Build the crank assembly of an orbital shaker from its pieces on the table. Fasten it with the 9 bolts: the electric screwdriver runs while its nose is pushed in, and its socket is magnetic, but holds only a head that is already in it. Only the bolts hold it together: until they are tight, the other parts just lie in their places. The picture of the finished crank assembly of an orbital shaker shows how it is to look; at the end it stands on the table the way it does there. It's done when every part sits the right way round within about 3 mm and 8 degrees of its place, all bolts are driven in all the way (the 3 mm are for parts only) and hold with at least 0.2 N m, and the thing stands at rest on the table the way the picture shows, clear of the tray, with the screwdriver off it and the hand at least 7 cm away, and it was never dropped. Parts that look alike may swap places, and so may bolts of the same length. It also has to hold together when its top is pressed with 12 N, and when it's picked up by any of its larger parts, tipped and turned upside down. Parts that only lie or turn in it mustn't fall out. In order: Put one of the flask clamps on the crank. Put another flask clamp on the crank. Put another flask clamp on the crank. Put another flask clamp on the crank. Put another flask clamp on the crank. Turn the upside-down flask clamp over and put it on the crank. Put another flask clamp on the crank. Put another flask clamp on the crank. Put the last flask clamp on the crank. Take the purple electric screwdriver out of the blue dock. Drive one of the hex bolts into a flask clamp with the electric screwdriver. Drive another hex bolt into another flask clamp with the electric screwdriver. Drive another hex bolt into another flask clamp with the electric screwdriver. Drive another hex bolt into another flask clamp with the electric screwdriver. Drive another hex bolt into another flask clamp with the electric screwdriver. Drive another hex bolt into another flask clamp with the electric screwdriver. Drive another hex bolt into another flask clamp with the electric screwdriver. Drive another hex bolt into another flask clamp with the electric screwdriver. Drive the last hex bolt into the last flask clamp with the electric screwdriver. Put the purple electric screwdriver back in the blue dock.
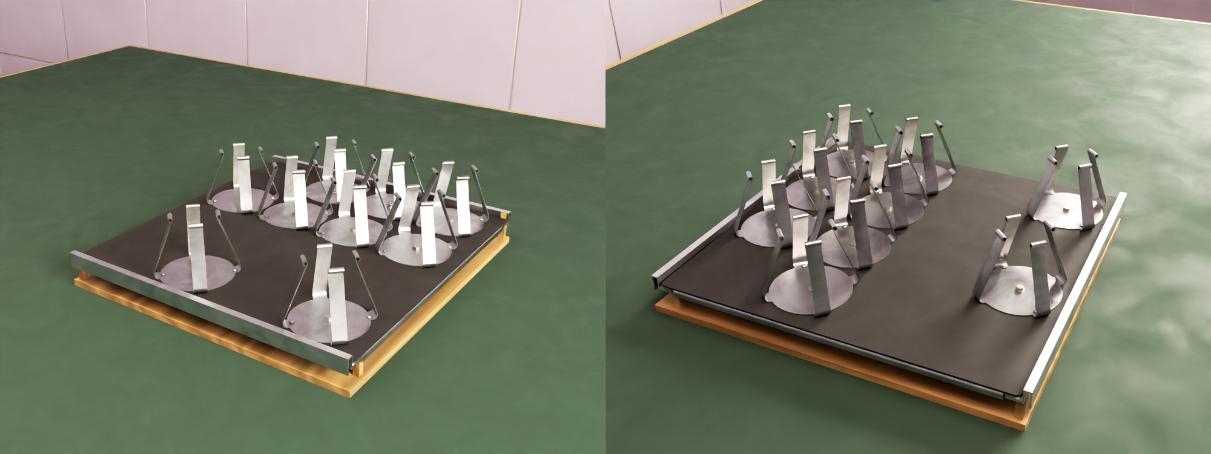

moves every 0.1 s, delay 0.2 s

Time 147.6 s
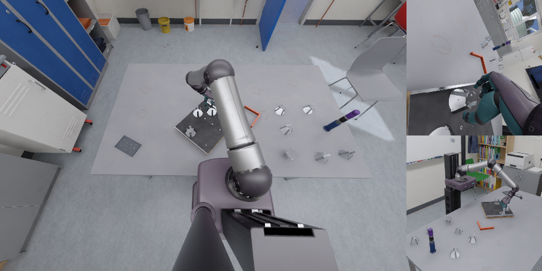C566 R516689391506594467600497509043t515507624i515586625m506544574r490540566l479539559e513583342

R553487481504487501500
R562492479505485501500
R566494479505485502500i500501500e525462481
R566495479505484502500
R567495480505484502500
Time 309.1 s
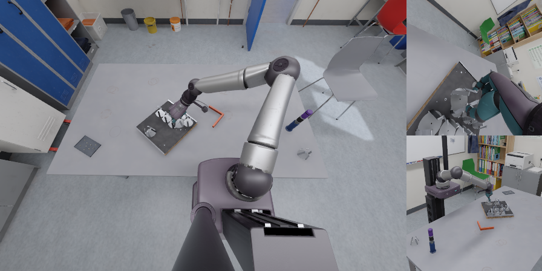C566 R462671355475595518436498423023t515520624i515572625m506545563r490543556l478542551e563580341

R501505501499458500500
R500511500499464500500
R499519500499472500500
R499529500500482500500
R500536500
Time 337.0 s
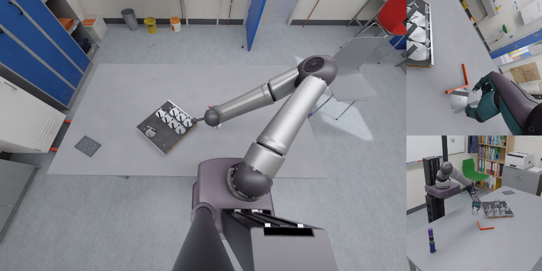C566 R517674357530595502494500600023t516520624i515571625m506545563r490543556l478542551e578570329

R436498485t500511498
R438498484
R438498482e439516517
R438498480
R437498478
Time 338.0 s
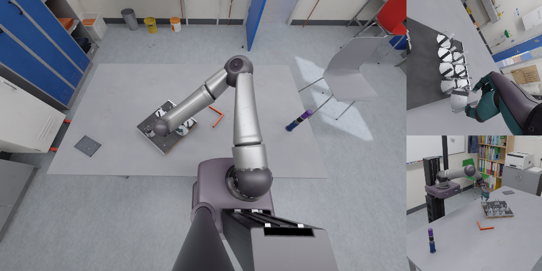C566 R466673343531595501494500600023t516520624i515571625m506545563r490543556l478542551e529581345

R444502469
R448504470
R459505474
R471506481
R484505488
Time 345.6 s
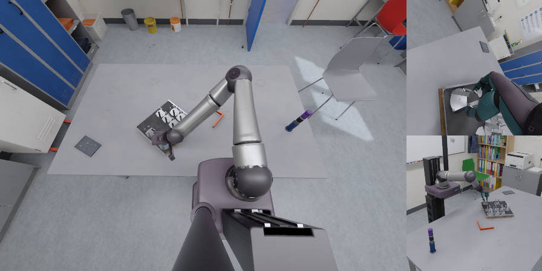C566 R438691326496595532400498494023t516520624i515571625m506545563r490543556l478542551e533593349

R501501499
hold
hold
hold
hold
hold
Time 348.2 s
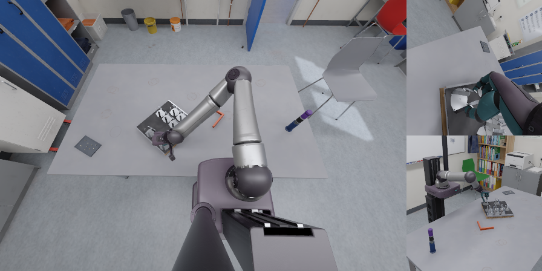C566 R438692326496595532400498494027t515518624i515575626m506545563r490543556l478542551e533595349

Rm500500506r500499506l500499505
Rm500500505l500499504
Rr500499504l501499503
hold
Rl500500501
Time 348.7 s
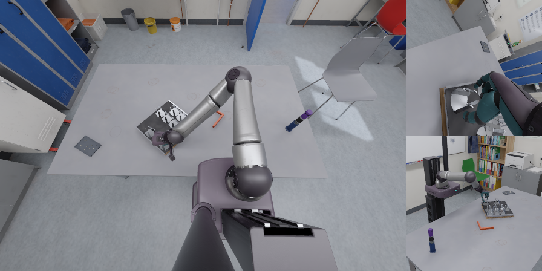C566 R438692326496595532400498494042t515507624i515586626m506544572r490541564l478540557e533595349

Rl500500501
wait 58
R501494500
R501488500
R507481504502502500500e508483496
R516477508504503500500
R530480515506506500500
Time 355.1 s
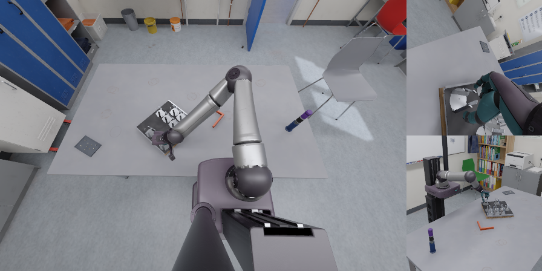C566 R438691327496595532400498494042t515507624i515586626m506543574r490541566l479539560e533593349

R543485522509509500500e537489497
R552492526511511500500
R557495528512512499500e545501496
R560497527513512499500
R562497526513513498500e546500491
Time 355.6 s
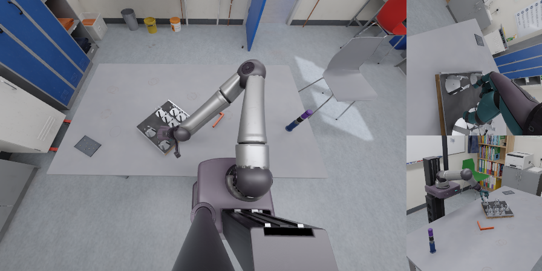C566 R450683334499591541400498502042t515507624i515586626m506543574r490541566l479539560e544587348

R563497524513513498500
R563497523512512497500e543497487
R562496521512512497500
R561496519511511497500e540497485
R561496517511511497500
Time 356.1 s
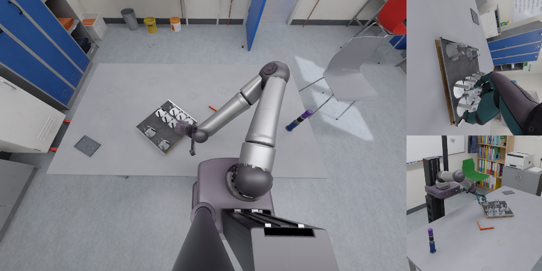C566 R475681345509583555402498519042t515507624i515586626m506543574r490541566l479539560e562586344

R561497517511511496500e539497481
R562498516511512496500
R562498515511512495500e536499478
R563497514511512495500
R563498512511511495500e534497475
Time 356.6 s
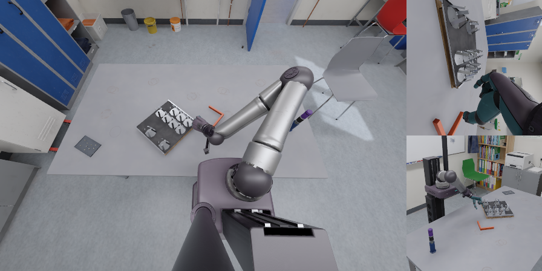C566 R500680353522573565406498534042t515507624i515586626m506543574r490541566l479539560e579585336

R564498511510511495500
R564499510510511494500e531497474
R564498509510512494500
R563497508510512493500e527498474
R564497506510512493500
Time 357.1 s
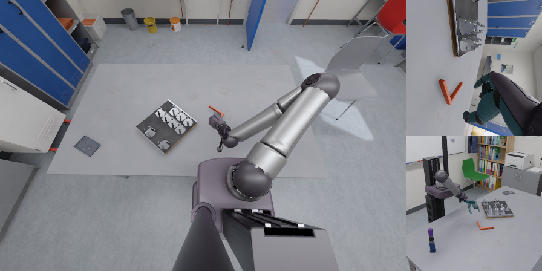C566 R526679358538561570413499548042t515507624i515586626m506543574r490541566l479539560e592582326

R565498504509511493500e524498472
R566499501509511493500
R566499500509511493500
R565499499509511492500e519500474
R565498498508511492500
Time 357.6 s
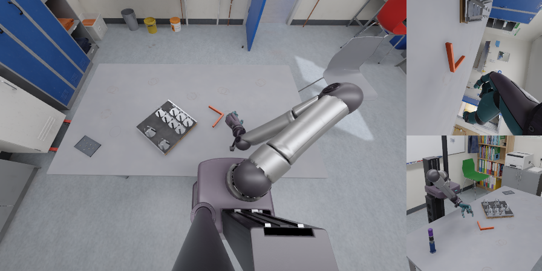C566 R553678361554547570421499562042t515507624i515586626m506543574r490541566l479539560e602582315

R564497497508512491500
R565497495508512491500e514501476
R564498494508512491500
R565498492507511491500
R563498492507511491500e512504479
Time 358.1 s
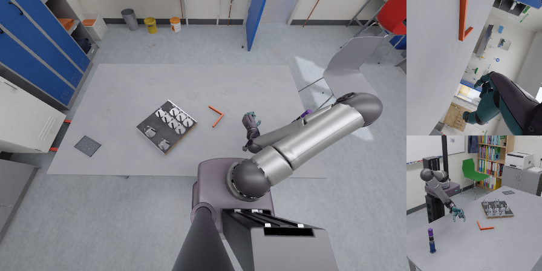C566 R580677360569533565432500573042t515507624i515586626m506543574r490541566l479539560e608581305

R563497491507511491500
R562498489506512491500
R562498487506511490500e511507482
R561498486506511490500
R561499484506511490500
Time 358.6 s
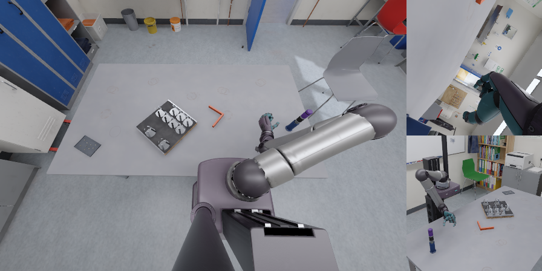C566 R606675357582517555444500583042t515507624i515586626m506543574r490541566l479539560e613582296

R552500486505510491500
R539500489503508493500e506509490
R524500493502505495500
hold
hold
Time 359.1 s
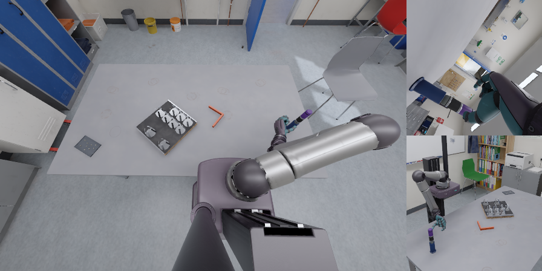C566 R629675351590503544456500590042t515507624i515586626m506543574r490541566l479539560e616586291

hold
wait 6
Rt500498500i500502500m500500502r500500501
R500499499t500493501i502508501m499503518r500498510l500499503
Rt500486500i504513500m498522541r499505533l501497520
Rt500484499i505513499m498544546r497536553l498518544
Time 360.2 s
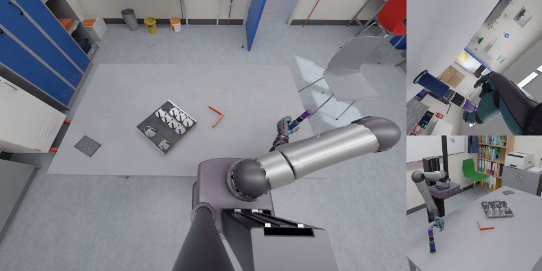C566 R632675350591500542458500591043t515507624i515587626m506543575r490540566l479539560e617587290

Rt500487498i504511498m499554533r498563545l493553543
Ri502508498m500543512r499561523l491566522
Ri501504499m500524501r499532503l495545502
Rm500511500r500513498l499521493
Rm500505500r500505499
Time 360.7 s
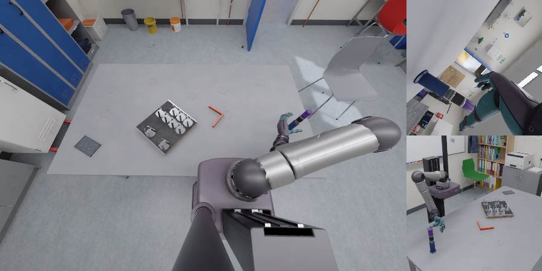C566 R633675350591500542458500591096t515488623i521605624m504599626r488599623l472592607e617587290

Rm500502500l500504498
Rl500501500
hold
Rl500501500
hold
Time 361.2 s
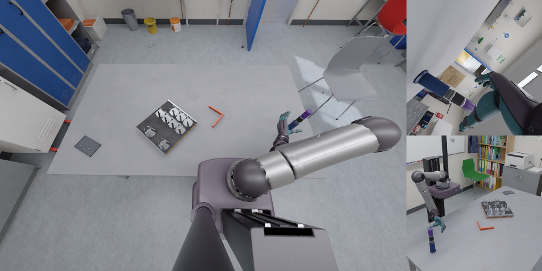C566 R633675350591500542458500591096t515488623i521606624m504607625r488607622l472604603e617587290

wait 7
R501499501
R507499504
R515499509
R526500514
R535500517
R539500518e500499500
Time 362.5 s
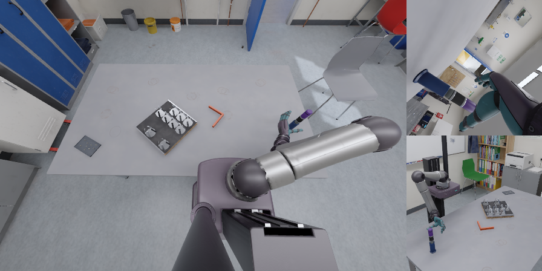C566 R635675351591500542458500591096t515488623i521606624m504607625r488607622l472603603e617586290

R539499518
R536499517
R534500516
R532501515
R530500513e501506501
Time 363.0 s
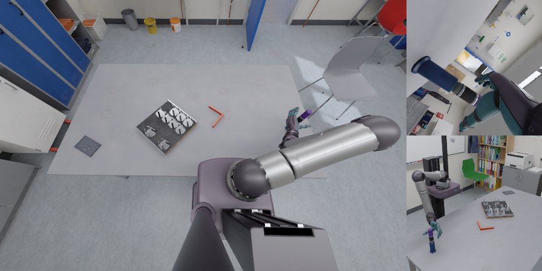C566 R650675358591500541459500591096t515488623i521606624m504607625r488607622l472603603e617586291

R524500510
R517499507
hold
hold
hold
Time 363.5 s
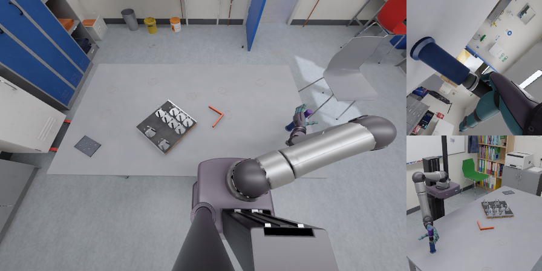C566 R661676363591500542458500591096t515488623i521606624m504607625r488607622l472603603e617588291

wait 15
Rt501503501i500493502m500498500
Rt507519504i501466500m500479499r500491501l500499500
Rt514550499i500437478m501445481r500458496l502479507
Rt515560489i499442447m501437454r502434469l505447497
Rt511553481i500471444m501457443r503441444l506437467
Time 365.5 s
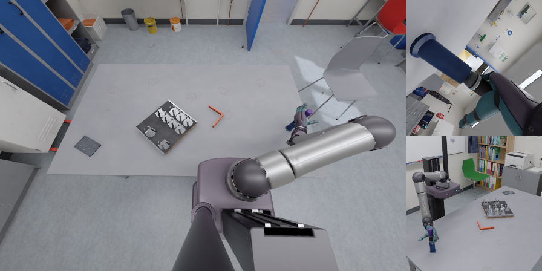C566 R662676364591500542458500591077t519497626i521584627m504595625r488602622l473601604e617588292

Rt506534479i500498463m500484461r502471443l504458446
Rt503518486i500505485r501495468l500489452
Rt500508493i500504490m500500491r500501489l498506473
Rt500506496i500504489m500501490r500502490l499508481
Rt500505496i500505489m500502489r500503489l499508480
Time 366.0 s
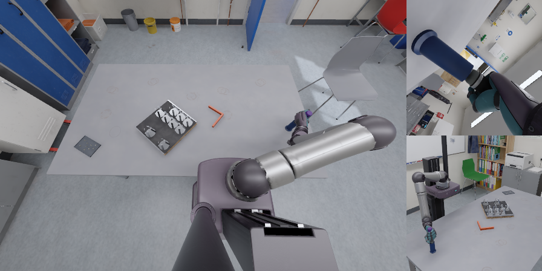C566 R663676364591500542458501591000t534559607i520538573m505538574r490534570l478534569e616588291

Rt501506496i500506489m500502489r500504488l500508480
R496500500501501501500i500507488m500503488r500505488l501508482
R496498500t501503498i500508487m500504487r500506487l501508482
R495494500t500503498i500509487m500505487r499507487l501508482
R495487500m500506487r499508486l501508481
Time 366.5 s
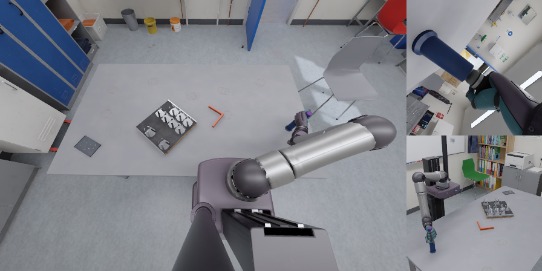C566 R663676364591500541459501591000t534561605i520536571m505537572r491532568l478532567e616588292

R494475500m500506486r499509486
R495465500l502508480
R497457500m500506485r500509485e489464490
R499454500
R499453500
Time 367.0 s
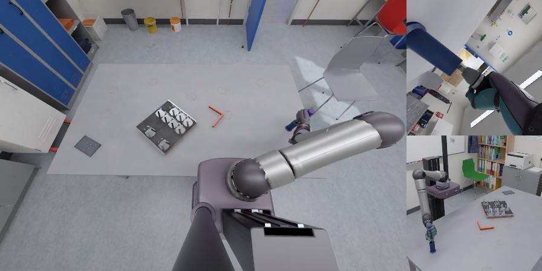C566 R662668364591500541459501591000t535561604i520536570m505536571r491532567l478531566e615583291

R498455500l501509480
R498463500
R498473500t499504498m500507485l501509480
R499484499t499505497l501509479
hold
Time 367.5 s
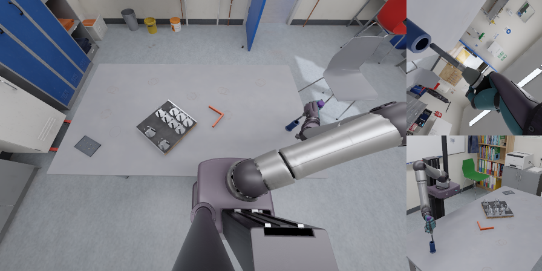C566 R662652364591500541459501591000t535561604i520536571m505535570r491531566l479531565e609568287

Rt499506496
Rt499506496
Rt499507496
Rt499507496i501509487r499509486
Rt499507496
Rt499508495
hold
Rt499508495
Rt498509495
Rt498509494
hold
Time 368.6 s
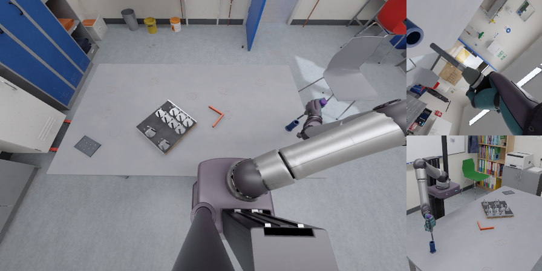C566 R662649364591500541459500591000t535564603i520536571m506535570r491531565l479530564e608565287

Rt498509494
hold
Rt498510494r499510486l501509480
hold
Rt498510493
Ri500508486l500509480
hold
Rt498510493
hold
hold
Rt498511493i501508486
hold
hold
Rt498511492
Rr499510487
hold
Rl500509480
hold
hold
hold
Rt497511492
Rm499507485
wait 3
Rt498512492
Ri501508485
Rm500507485
hold
Rt498512491
hold
R499496499
R499492499
R499487499
R499484499e495489494
R499485499
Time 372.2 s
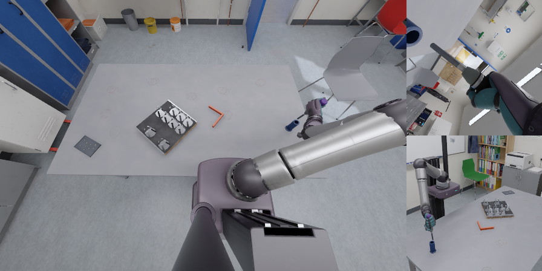C566 R662648364591500541459500591000t535565602i520536570m505535570r491531565l478530564e607565287

R499490499
Rt497512491
hold
hold
hold
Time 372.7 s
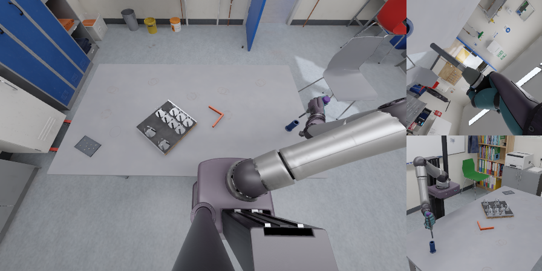C566 R662645364591500541459500591000t535565601i520536570m505535570r491531565l478530564e606562285

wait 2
Rt498512492l500509481
Rt498511492
B500501500
Rm500507486 B499505500
Rt498511492r499510488 B499512500
B498520500
B497528500
B496535500
B496541500
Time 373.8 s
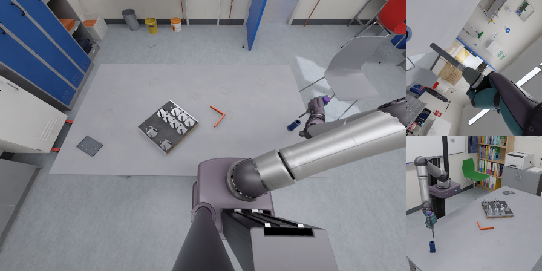C566 R662645364591500541459500591000t535565601i520536570m506535570r491531566l478530564e605562285

B496547500
Rt499511493 B495553499
B494558499
B493562500
Rt498510492 B493566500
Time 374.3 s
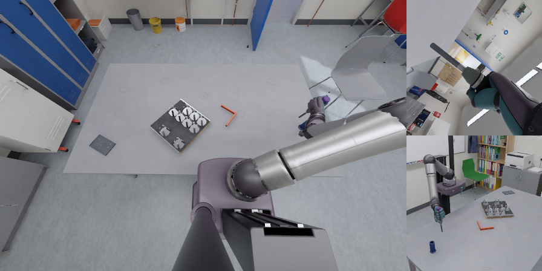C566 R662645364591500541459500591000t535565602i520536570m506535570r491531566l478530564e605562285

B493569500
B493572500
B493573500
B493574499
B492574499
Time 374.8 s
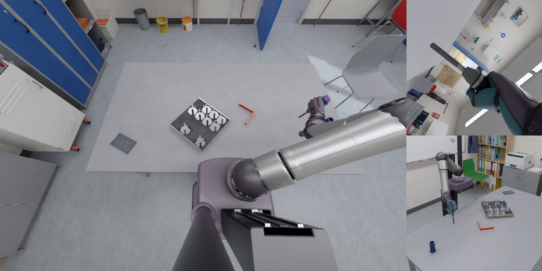C566 R662645364591500541459500591000t536566601i520536570m506535570r491531566l478530564e605562285

Rt498509494 B492574500
Rm499507486 B492572500
Ri502507485r499510487 B493570500
Rt498509495 B494567499
B494563500
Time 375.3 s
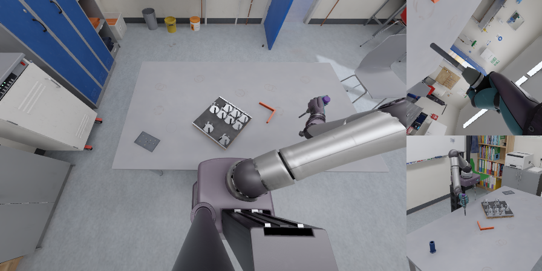C566 R662645364591500541459500591000t536566601i520536570m506535570r491531566l478530564e606562285

B494559500
B494554500
B495548499
Ri501508485 B496542500
B497536500
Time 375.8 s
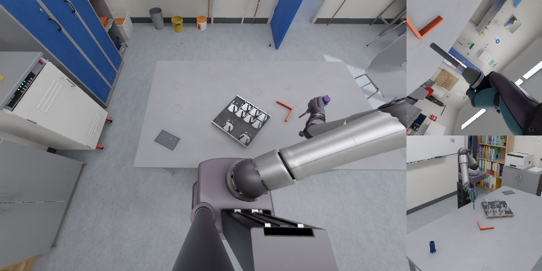C566 R662645364591500541459500591000t536565602i520536570m505535570r491531566l478530564e606562285

B497530500
B497522500
B498514500
Rt498509494 B499507500
hold
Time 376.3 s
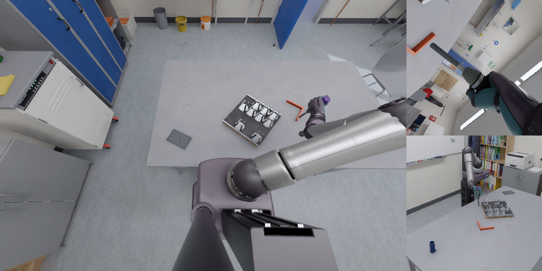C566 R663644364591500541459500591000t536565602i520536570m505535570r491531566l478530564e606562285

Rm500508486
hold
Ri501508485
R498498499
hold
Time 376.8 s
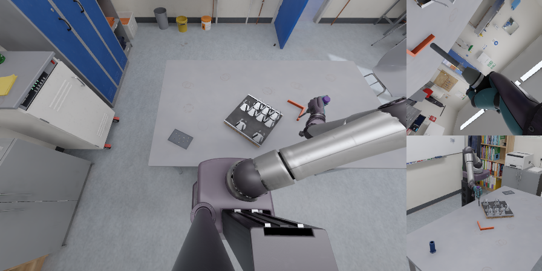C566 R662645364591500541459500591000t536565602i520536570m505535570r491531566l478530564e606562285

Rr500510487
hold
hold
Rr499510487
hold
Ri500508485
hold
hold
hold
hold
hold
Ri501508485
Rm500508487l500509480
hold
hold
hold
hold
hold
hold
hold
hold
hold
hold
Rm499507486
hold
Rr498510487
Rl501509480
hold
Rr499510487
hold
hold
hold
hold
hold
Rl500509480
hold
Rm500507486
hold
hold
hold
Rr500510487
hold
hold
hold
hold
hold
Ri502508485r499510487
hold
hold
Ri501508485
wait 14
Rr498510487
hold
hold
hold
Rr499510487
hold
hold
hold
hold
hold
Ri500508486
hold
hold
hold
hold
Rr500510487
Ri501508486
hold
hold
hold
hold
Rr499510487
hold
hold
hold
hold
hold
hold
hold
hold
hold
R498498499
R493499502499497501500
R485499506497494501500
R471498513495488501500
R458497519493483500500i502508486
R447497523491479500500
